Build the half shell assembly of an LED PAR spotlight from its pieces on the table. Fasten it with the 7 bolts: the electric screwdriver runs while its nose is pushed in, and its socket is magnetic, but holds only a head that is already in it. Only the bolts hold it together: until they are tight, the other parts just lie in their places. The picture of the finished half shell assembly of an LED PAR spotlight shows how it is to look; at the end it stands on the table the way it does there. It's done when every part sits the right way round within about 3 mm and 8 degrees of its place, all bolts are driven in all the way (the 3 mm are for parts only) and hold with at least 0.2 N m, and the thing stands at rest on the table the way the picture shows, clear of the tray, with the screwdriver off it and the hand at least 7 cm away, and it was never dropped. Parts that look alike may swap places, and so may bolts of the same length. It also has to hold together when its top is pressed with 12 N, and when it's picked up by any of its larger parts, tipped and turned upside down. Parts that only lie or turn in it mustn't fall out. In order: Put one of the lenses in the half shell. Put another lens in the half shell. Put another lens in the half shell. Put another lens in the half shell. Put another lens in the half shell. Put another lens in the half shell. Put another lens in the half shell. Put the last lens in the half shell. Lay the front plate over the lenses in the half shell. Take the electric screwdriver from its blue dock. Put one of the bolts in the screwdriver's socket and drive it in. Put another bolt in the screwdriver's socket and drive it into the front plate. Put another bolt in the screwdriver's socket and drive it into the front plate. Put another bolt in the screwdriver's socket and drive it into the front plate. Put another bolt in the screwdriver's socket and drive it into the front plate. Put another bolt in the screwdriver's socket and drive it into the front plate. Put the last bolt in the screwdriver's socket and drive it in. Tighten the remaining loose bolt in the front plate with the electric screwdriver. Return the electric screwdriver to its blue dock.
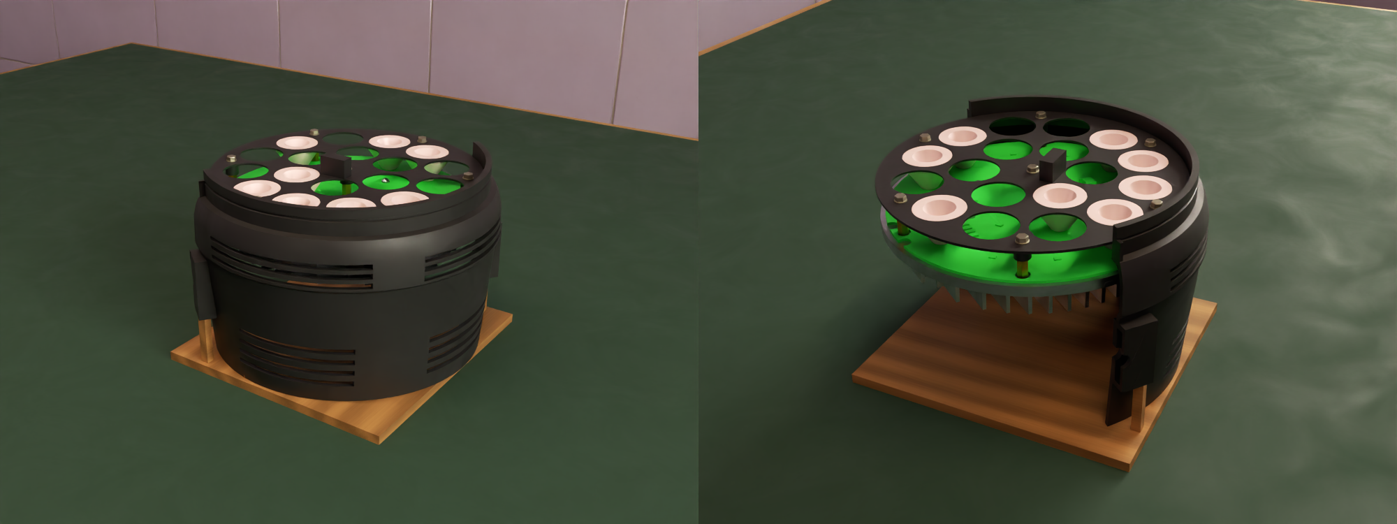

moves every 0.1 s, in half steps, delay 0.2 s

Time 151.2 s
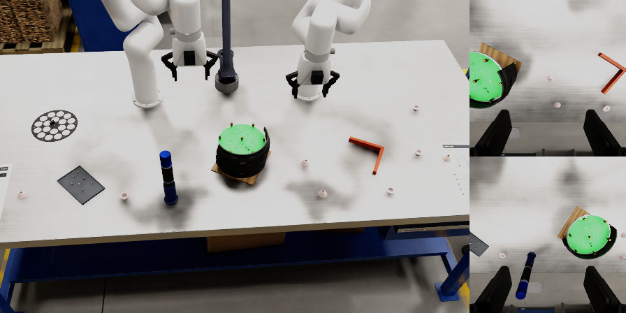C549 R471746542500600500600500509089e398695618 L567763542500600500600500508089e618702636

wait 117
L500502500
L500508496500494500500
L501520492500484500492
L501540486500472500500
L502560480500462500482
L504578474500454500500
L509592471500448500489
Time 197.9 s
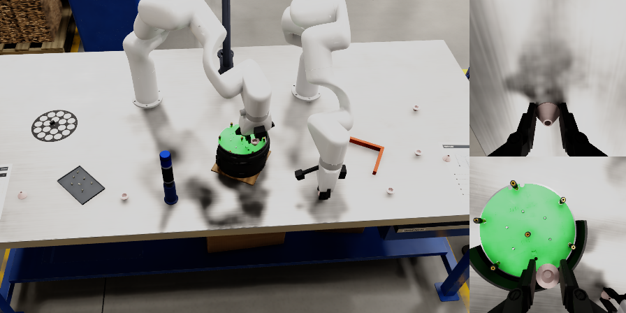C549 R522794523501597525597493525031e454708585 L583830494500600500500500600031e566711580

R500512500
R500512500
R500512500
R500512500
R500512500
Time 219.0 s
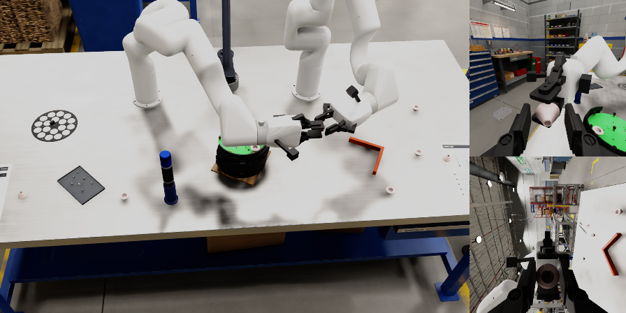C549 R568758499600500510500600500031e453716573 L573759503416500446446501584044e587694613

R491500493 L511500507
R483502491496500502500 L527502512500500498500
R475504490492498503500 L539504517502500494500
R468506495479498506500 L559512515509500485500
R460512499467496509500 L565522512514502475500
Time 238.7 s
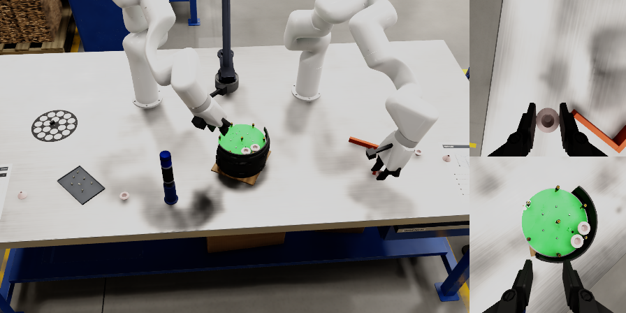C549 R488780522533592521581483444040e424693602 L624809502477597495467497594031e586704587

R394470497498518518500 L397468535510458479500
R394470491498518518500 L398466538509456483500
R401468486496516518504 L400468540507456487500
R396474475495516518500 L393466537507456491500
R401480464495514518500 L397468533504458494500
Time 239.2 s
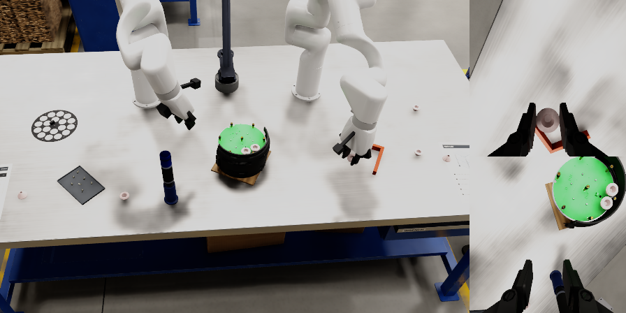C549 R460773520522596514572493431040e413692611 L597800511496600497433500574031e580695608

R398494453495514518500 L395468533504456496500
R406504446493510515500 L403472534504456498500
R413524438493508513500 L399470536502458500500
R423536435493506511500 L398472540500458500500
R429554438493506511500 L396476539498456500500
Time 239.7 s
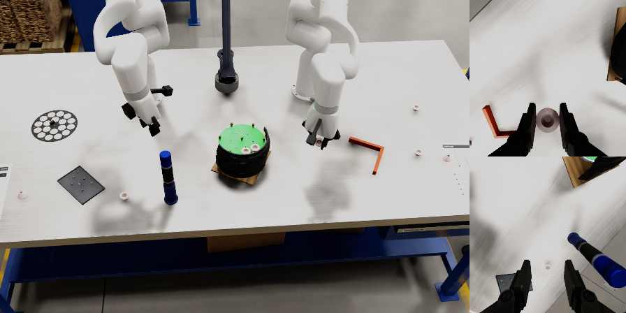C549 R435772508510599506565498424044e414692608 L571792520500600499410500543031e584693619

R437560440493504509500 L399478536496456500500
R446576447495502510500 L399480536496456500500
R452586452495500508500 L395478535492456499500
R461596463494500505500 L397476533488456499500
R470598471e533522447 L399480534484458497500
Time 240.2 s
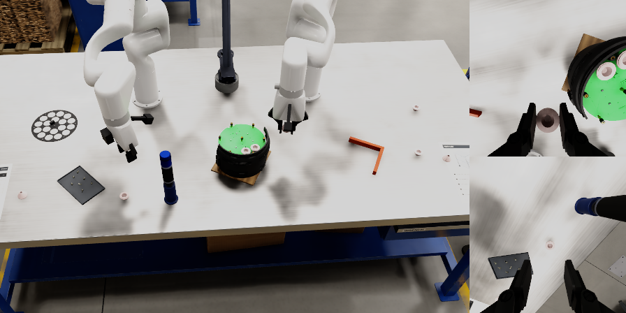C549 R419789493502600502563501422044e421695593 L544786530501600495400502504031e585692625

R481600482496500502500 L399482534480456496500
R489594489498500502500 L399482532474456494500
R495580494 L401486532471456490500
R500562498 L405494532469458489500
R500544498 L413508529469464489500
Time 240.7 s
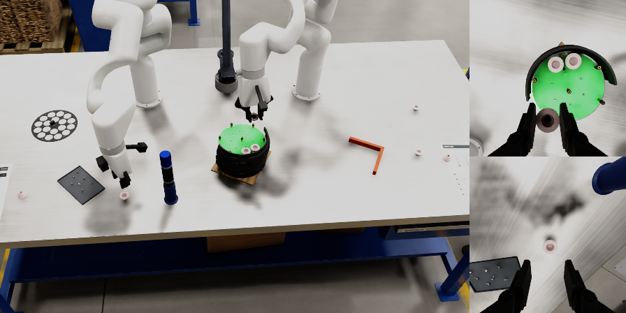C549 R413813489500600501562500422044e428701580 L518781538512597478406503465031e581692626

R500526500 L432524522473472492500
R502510498 L457536514480482494500
L473536508488490497500
L490532501
R500500500 L498522500
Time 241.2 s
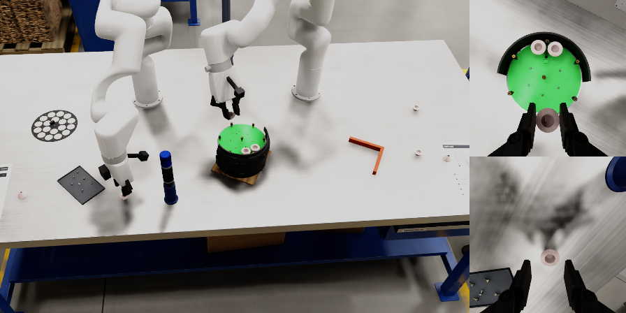C549 R413819489500600500562500422044e429703577 L502787543524589463417500445031e571693620

L502510498
hold
hold
hold
hold
hold
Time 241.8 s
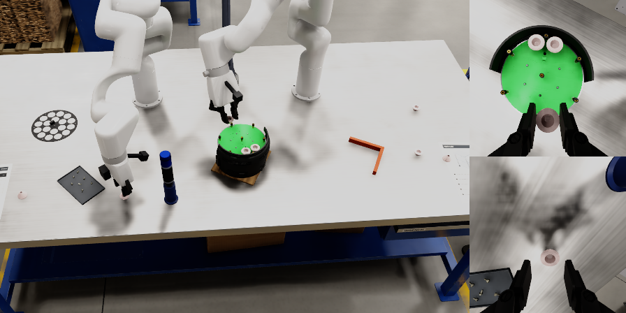C549 R413819489500600500562500422044e429703577 L502790543525589462417500445031e570694619

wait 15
L500502500
L500506500
L502510500
L502512500
L502512500
L502514500
L500512500
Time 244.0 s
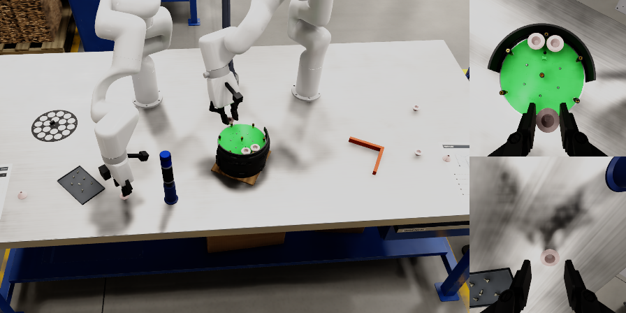C549 R413819489500600500562500422044e429703577 L502792543525589462417500445031e569694618

L500512498
L500512498
L500512500
L500510500
L500510500
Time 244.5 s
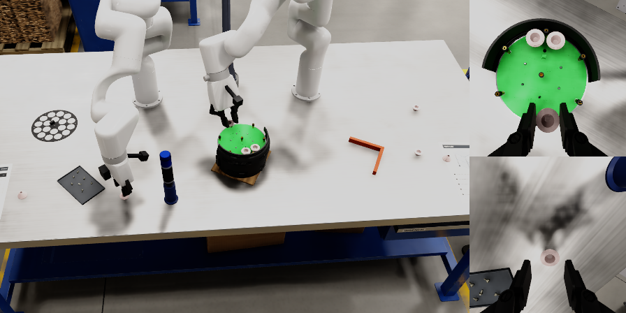C549 R413819489500600500562500422044e429703577 L502796543525589462417500444031e568694617

L500512500
L500510498
L500510500
L502512500
L500512500
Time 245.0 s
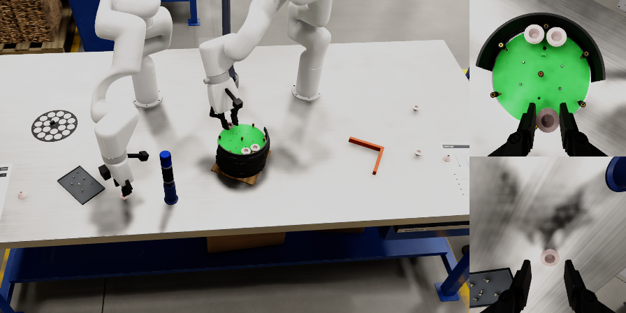C549 R413819489500600500562500422044e429703577 L502798543525589462417500445031e567695616

L502512500
L500510500
L500508500
L500500500
hold
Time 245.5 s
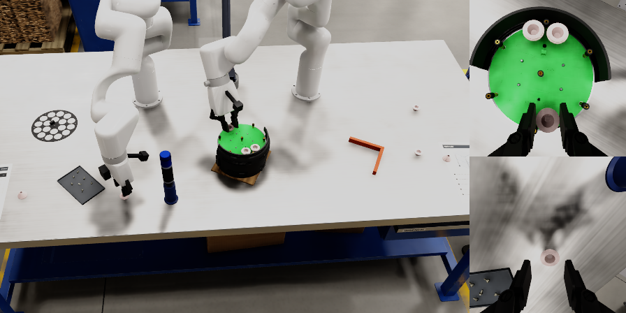C549 R413819489500600500562500422044e429703577 L502800543525589462417500444031e566695615

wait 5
L500500500500500500515
L500500500500500498505
hold
L500500502500500500500
L500498500
L500494500
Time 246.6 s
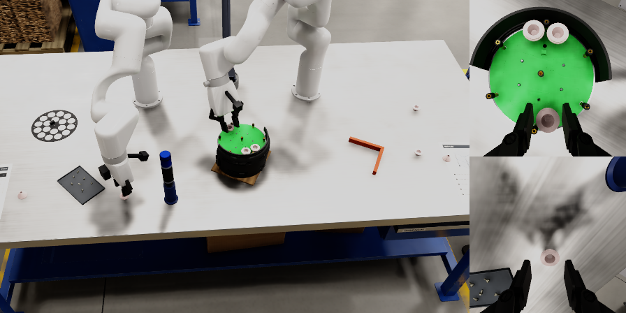C549 R413819489500600500562500422044e429703577 L502800543525589462417500445036e566695615

L500488498
L500476500
L500464500
L498462500
L498470500
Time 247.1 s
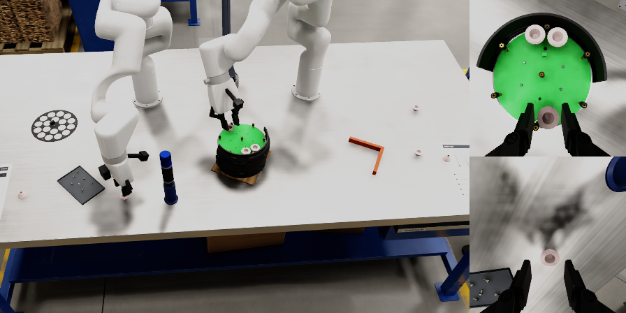C549 R413819489500600500562500422044e429703577 L502796543525589462417500445036e568694617

L498486500
hold
L500500500
hold
hold
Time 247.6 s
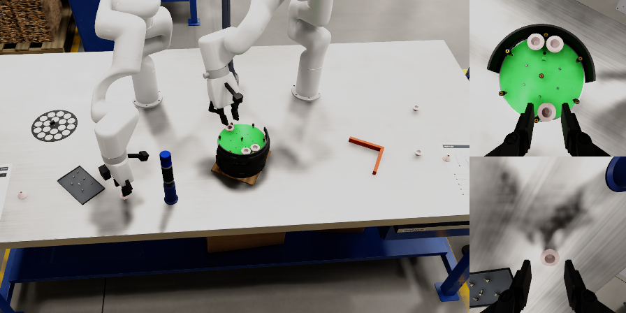C549 R413819489500600500562500422044e429703577 L502792543525589462417500444036e569694618

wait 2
R500500500502500498500
R500502500507500493500
R500504500513500483500
R502508498525500470500
R504508496529500460500
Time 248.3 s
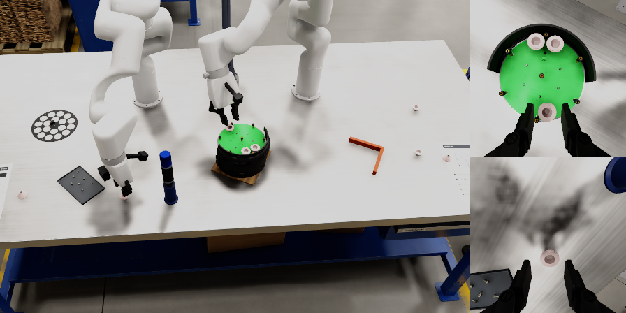C549 R413820489506600505562500422044e428704575 L502792543525589462417500444036e569694618

R504514498532500459500
R504516498527500464500
R506520499518500475500
R500520500509500487500
R500516500
